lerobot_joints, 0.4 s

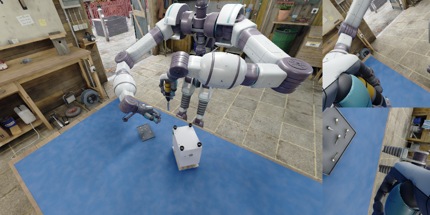R joints 68 31 -80 83 -64 88 -8, 547 26 142, -18 83 -52, -85 -40 -34, 0, tips 24 50 133, 28 67 135, 9 54 84. L joints 82 49 -74 114 109 -71 -50, 509 68 354, 1 -1 -100, 34 94 -1, 27, tips 22 -32 153, 34 -78 154, 9 -81 154. Torso joints 563. Base. Camera 1087 480 843, -60 -49 -64, -60 80 -5
{"right_j1.pos": 67.6, "right_j2.pos": 30.6, "right_j3.pos": -80.2, "right_j4.pos": 82.7, "right_j5.pos": -63.6, "right_j6.pos": 88.1, "right_j7.pos": -7.5, "right_grip.pos": 0, "right_thumb_x.pos": 24.5, "right_thumb_y.pos": 50.3, "right_thumb_z.pos": 133.2, "right_index_x.pos": 27.5, "right_index_y.pos": 67.4, "right_index_z.pos": 135.0, "right_middle_x.pos": 8.8, "right_middle_y.pos": 54.5, "right_middle_z.pos": 83.6, "left_j1.pos": 81.5, "left_j2.pos": 48.8, "left_j3.pos": -74.4, "left_j4.pos": 114.3, "left_j5.pos": 108.5, "left_j6.pos": -71.3, "left_j7.pos": -49.7, "left_grip.pos": 23, "left_thumb_x.pos": 22.3, "left_thumb_y.pos": -32.4, "left_thumb_z.pos": 153.2, "left_index_x.pos": 33.9, "left_index_y.pos": -78.3, "left_index_z.pos": 154.4, "left_middle_x.pos": 9.4, "left_middle_y.pos": -81.1, "left_middle_z.pos": 154.5, "t1.pos": 562.8, "forward.pos": 0.0, "left.pos": 0.0, "turn_left.pos": 0.0}

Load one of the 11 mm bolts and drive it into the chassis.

{"right_j1.pos": 62.2, "right_j2.pos": 34.1, "right_j3.pos": -75.5, "right_j4.pos": 85.7, "right_j5.pos": -54.3, "right_j6.pos": 80.5, "right_j7.pos": -1.9, "right_grip.pos": 0, "right_thumb_x.pos": 24.8, "right_thumb_y.pos": 52.5, "right_thumb_z.pos": 132.2, "right_index_x.pos": 28.0, "right_index_y.pos": 63.9, "right_index_z.pos": 132.6, "right_middle_x.pos": 8.8, "right_middle_y.pos": 54.5, "right_middle_z.pos": 83.8, "left_j1.pos": 81.6, "left_j2.pos": 48.7, "left_j3.pos": -74.4, "left_j4.pos": 114.3, "left_j5.pos": 108.6, "left_j6.pos": -71.3, "left_j7.pos": -49.6, "left_grip.pos": 10, "left_thumb_x.pos": 24.6, "left_thumb_y.pos": -63.3, "left_thumb_z.pos": 143.3, "left_index_x.pos": 31.4, "left_index_y.pos": -63.5, "left_index_z.pos": 149.5, "left_middle_x.pos": 8.5, "left_middle_y.pos": -64.2, "left_middle_z.pos": 147.5, "t1.pos": 563.0, "forward.pos": 0.0, "left.pos": -0.1, "turn_left.pos": 0.0}
